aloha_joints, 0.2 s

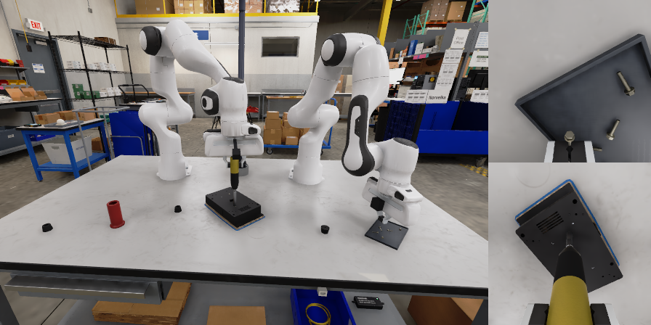R joints 28 6 17 130 -2 44 37, 431 16 214, 0 0 -100, 17 -99 0, 30. L joints -17 22 -6 146 17 14 -112, 458 547 32, 0 -4 -100, 96 29 -1, 2. Camera 1169 94 487, -94 -6 -34, -6 100 1
[-0.298, 0.378, -0.099, 2.547, 0.301, 0.239, -1.956, 0.02, 0.492, 0.107, 0.301, 2.272, -0.042, 0.769, 0.650, 0.38]

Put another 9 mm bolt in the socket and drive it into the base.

[-0.257, 0.289, -0.126, 2.537, 0.408, 0.396, -1.824, 0.00, 0.489, 0.083, 0.303, 2.216, -0.031, 0.846, 0.640, 0.00]
